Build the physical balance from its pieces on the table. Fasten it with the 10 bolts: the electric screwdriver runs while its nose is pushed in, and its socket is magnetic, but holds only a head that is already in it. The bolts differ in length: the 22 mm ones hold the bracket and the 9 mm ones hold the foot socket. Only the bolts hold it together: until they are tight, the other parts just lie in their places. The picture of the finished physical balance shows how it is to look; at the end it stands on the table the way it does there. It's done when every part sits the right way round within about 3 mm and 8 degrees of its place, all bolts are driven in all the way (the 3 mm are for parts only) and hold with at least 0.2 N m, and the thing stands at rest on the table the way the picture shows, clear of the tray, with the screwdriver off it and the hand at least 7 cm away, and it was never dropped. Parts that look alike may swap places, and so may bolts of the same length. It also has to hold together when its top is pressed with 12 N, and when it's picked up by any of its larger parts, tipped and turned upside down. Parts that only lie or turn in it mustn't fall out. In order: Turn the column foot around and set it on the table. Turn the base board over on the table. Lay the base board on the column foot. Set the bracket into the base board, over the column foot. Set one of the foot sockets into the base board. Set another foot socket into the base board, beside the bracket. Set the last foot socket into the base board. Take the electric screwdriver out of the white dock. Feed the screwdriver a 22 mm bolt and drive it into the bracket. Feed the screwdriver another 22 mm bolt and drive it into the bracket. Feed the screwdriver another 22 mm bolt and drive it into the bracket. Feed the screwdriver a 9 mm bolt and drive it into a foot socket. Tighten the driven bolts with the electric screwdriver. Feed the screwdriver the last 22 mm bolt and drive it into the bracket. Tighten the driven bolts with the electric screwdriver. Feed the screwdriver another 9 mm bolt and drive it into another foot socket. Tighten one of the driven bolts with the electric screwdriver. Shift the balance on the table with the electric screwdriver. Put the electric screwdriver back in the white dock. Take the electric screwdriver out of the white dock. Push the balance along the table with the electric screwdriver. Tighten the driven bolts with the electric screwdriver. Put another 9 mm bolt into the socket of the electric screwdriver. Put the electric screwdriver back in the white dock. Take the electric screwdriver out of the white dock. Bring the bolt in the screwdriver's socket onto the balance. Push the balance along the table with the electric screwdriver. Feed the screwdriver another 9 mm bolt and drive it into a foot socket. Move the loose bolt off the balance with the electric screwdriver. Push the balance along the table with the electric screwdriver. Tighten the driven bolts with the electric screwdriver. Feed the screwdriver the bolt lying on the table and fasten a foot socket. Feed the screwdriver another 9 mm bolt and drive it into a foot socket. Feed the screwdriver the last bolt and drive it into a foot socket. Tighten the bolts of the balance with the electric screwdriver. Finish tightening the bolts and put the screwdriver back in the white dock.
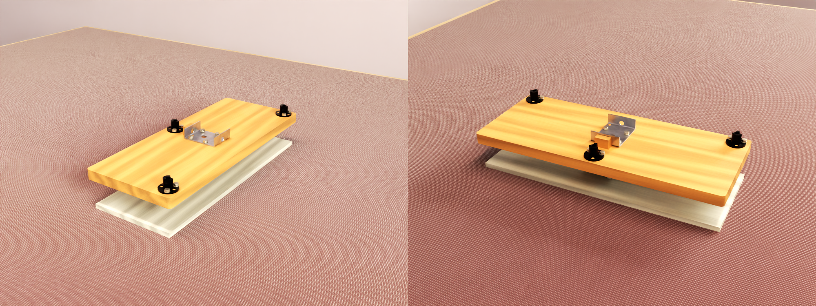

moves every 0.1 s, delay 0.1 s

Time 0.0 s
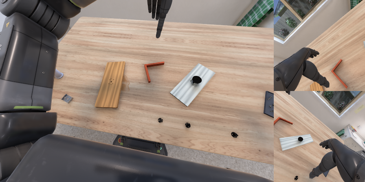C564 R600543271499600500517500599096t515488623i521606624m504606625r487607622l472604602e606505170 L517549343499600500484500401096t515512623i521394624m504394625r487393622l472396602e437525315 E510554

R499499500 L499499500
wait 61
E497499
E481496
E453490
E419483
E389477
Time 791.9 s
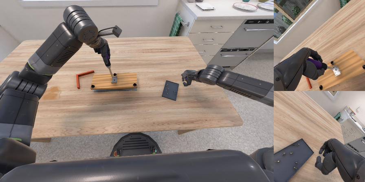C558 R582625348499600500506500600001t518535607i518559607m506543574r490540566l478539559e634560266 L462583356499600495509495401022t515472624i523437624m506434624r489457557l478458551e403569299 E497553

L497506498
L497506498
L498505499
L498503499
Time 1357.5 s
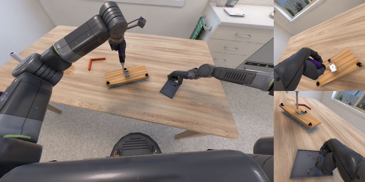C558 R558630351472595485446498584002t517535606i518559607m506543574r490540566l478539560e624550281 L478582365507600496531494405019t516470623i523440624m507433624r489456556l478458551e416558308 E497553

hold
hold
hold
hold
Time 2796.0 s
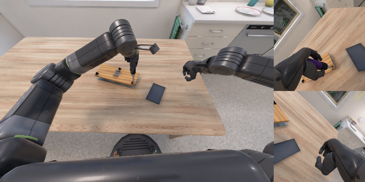C557 R572595337499600500494500600001t517535606i518559607m506543574r490540566l479539560e636539265 L499584346492600494480493402032t515477624i523429625m506429626r489460565l478461560e426564307 E497553

hold
Lt501500500
hold
hold
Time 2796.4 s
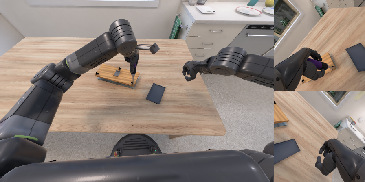C557 R572595337499600500494500600001t517535606i518559607m506543574r490540566l479539560e636539265 L499584346492600494480493402032t515477624i523429625m506429626r490460566l479461560e426564307 E497553

hold
L499501498r500500501
Li500502500m500503500
Lt499500500i500505500m500505500
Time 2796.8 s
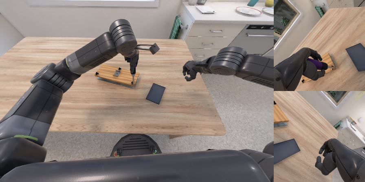C557 R572595337499600500494500600001t517535606i518559607m506543574r490540566l479539560e636539265 L499584345492600494480493402032t516477624i523430625m506430626r490460566l479461560e426564307 E497553

L499500498i500505500m500506500
Li500505500m500506500
L499501498t500499500i500501500m500501499
Lt501490498i500504498m500505497r500500499l500500499
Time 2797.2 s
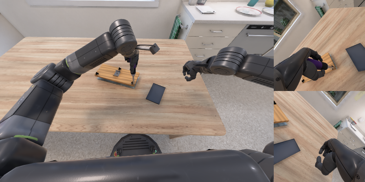C557 R572595337499600499494500600001t517535606i518559607m506543574r490540566l479539560e636539265 L499584345492600494480493402028t515477624i524434626m506434626r490460566l479461560e426564307 E497553

Lt502480495i499509497m500509496r500500497l501500497
Lt502476493i498513496m500513495
Lr500500497l501499497
Lr500500497
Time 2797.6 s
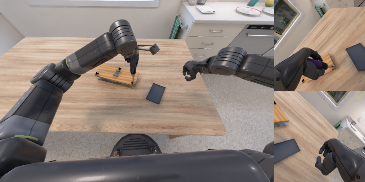C557 R572595337499600500494500600001t517535606i518559607m506543574r490540566l479539560e636539265 L499584345492600494480493402023t516473624i524435625m506434625r490460564l479461557e426564307 E497553

Ll500500498
Lr500500497l500500498
Ll500500498e511520497
Lt501478493r500500497l500499498
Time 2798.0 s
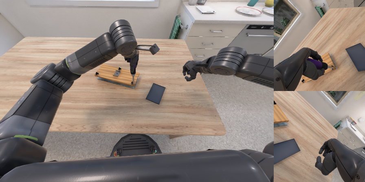C557 R572595337499600500494500600001t517535606i518559607m506543574r490540566l479539560e636539265 L499584345492600494480493402023t516473624i524435625m506434625r490460561l479460554e426564307 E497553

L499500498l500499498
L499500497r500499497l500499498
L499500494502500500500l500499498e497498501
L500500490505500501500r500499497e494494501
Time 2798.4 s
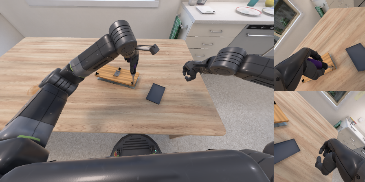C557 R572595337499600499494500600001t517535606i518559607m506543574r490540566l479539560e636540265 L499584345492600496480494402023t516473624i524435625m506434625r490459559l478459552e428569306 E497553

L501500486508500502500l500499499e493491501
L502500483509500502500r500499498
L502500483510500502500
L503501484510500502500
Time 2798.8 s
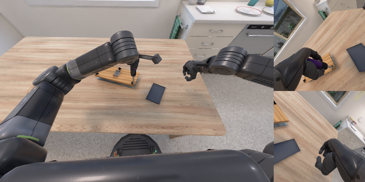C558 R566599336499600500495500600001t517535606i518559607m506543574r490540566l479539560e629544263 L493589339490599509479506402023t516473624i524435625m506434625r490459558l478458551e419572306 E497553

L503501484510500503500
L503502484510500503500r500499499
L503502484510500502500
L503502484510500502500
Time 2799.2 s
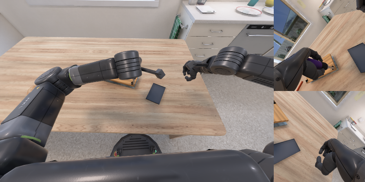C558 R566599337499600499495500600001t517535606i518559607m506543574r490540566l479539560e629544263 L495590334486596523479520404023t516473624i524436625m506434625r490459557l478458551e420573306 E497553

L502502485509500502500
L502501487508500502500
L501497491505500501500
L501492495e503491503
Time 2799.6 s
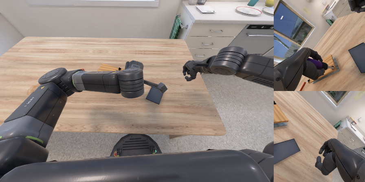C558 R566599337499600499495500600001t517535606i518559607m506543574r490540566l479539560e629544263 L496591329484593533478529407023t516473624i524436625m506435625r490458557l478458551e422573306 E497553

L500487497e502481505
L499484497e501476506
L499483497e501478506
L499485498
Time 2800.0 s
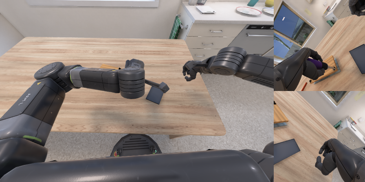C557 R572595337499600499494501600001t517535606i518559607m506543574r490540566l479539560e636539265 L502582329484593533479530407023t516473624i524436625m506435625r490458557l478458551e430563308 E497553

hold
L499496499
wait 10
Li499511497
hold
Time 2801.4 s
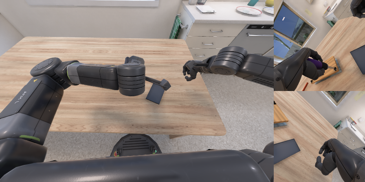C558 R566599336499600499495500600001t517535606i518559607m506543574r490540566l479539560e629544263 L496584328484593533478530407023t516473624i524436625m506435625r490458557l478458551e423564309 E497553

hold
hold
Lr500499498
hold
hold
Lr500499499
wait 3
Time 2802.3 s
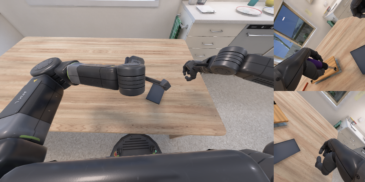C558 R566599336499600499495500600001t517535606i518559607m506543574r490540566l479539560e629544263 L496584328484593533478530407023t516473624i525436625m506435625r490458557l478458551e423564309 E497553

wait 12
Li497511496
L499498499e499495500
L497497503498500499500
L494495509495500498500e488490499
L488494518489499496500e480488497
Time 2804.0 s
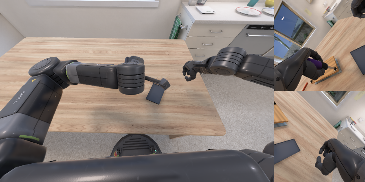C557 R572595337499600500494500600001t517535606i518559607m506543574r490540566l479539560e636540265 L502579331485594530479527406023t516473624i524436625m506435625r490458557l478458551e427558308 E497553

L484492526484499493500
L481492531481499491500
L481495530481499491500
L484499525485499493500e487501495
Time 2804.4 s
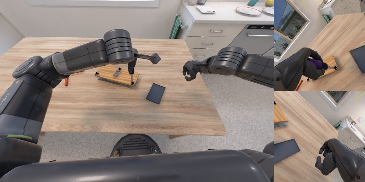C557 R572595337500600500494500600001t517535606i518559607m506543574r490540566l479539560e636539265 L496577340493599509482508402023t516473624i523436625m506435625r490458557l478458551e420556306 E497553

L489502517489500495500
L494503508
L497503502498500499500
hold
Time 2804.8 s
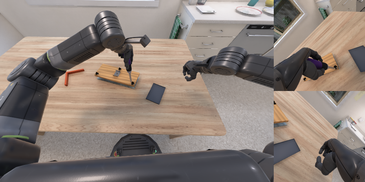C558 R566599336499600499495500600001t517535606i518559607m506543574r490540566l479539560e629544263 L486584345499600495482495402023t516473624i523436625m506435625r490458556l478458551e410562305 E497553

hold
hold
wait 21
L499499499
L498501499
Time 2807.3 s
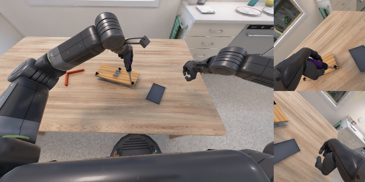C558 R566599336499600499495500600001t517535606i518559607m506543574r490540566l479539560e629544263 L486584345499600495482495402023t516473624i523436625m506435625r490458556l478458551e410562305 E497553

L498504498
L499506498
L500506498
L500505499
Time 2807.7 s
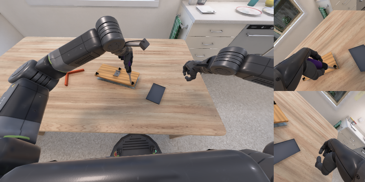C558 R566599336499600499495500600001t517535606i518559607m506543574r490540566l479539560e629544263 L486587345499600495482495402023t516473624i523436625m506435625r490458556l478458551e409564304 E497553

L499503499
L499501499
L499500499
hold
Li499510497
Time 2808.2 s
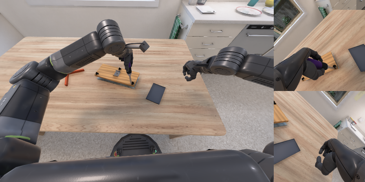C557 R572594337499600500494500600001t517535606i518559607m506543574r490540566l479539560e636539264 L493583346499600495483495402023t516473624i523436625m506435625r490458556l478458551e416559304 E497553

hold
hold
hold
L500503499t502472489i498513495m499514494
L499507499t502470488i497514495m499515494
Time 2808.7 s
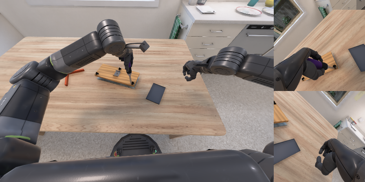C557 R572595337499600499494500600001t517535606i518559607m506543574r490540566l479539560e636539264 L493583346499600495483495402023t516473624i524436625m506435625r490457556l478458551e416560304 E497553

L499510499
L499510499
L499509499
hold
